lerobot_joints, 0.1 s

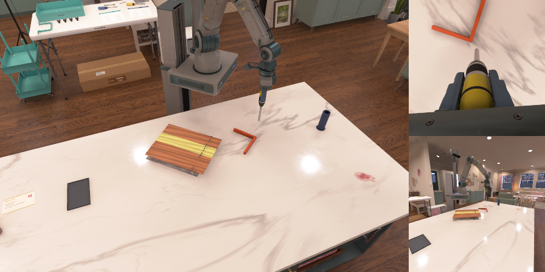R joints 46 21 20 119 -10 42 -35, 434 -199 272, 0 0 -100, -29 96 0, 32. Torso joints 599. Base. Camera 631 -1258 1047, -30 64 -70, 91 42 -1
{"j1.pos": 45.5, "j2.pos": 20.9, "j3.pos": 20.3, "j4.pos": 119.0, "j5.pos": -10.3, "j6.pos": 41.5, "j7.pos": -35.4, "grip.pos": 29, "t1.pos": 598.9, "forward.pos": 0.0, "left.pos": 0.0, "turn_left.pos": 0.0}

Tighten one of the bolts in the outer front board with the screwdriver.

{"j1.pos": 50.9, "j2.pos": 18.4, "j3.pos": 18.3, "j4.pos": 123.2, "j5.pos": -9.0, "j6.pos": 39.4, "j7.pos": -39.2, "grip.pos": 20, "t1.pos": 599.0, "forward.pos": -0.1, "left.pos": 0.0, "turn_left.pos": 0.0}
